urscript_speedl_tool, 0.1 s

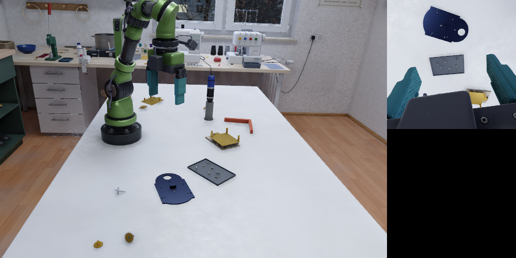R -66 259 811, 1 100 2, -75 -1 66, 94. Camera 571, 2 41 91, 100 -4 0

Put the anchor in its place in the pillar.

speedl(in_tool([0.093, 0.055, 0.176, 0.03, -0.11, 0.42]), a=5)
rq_move(49)
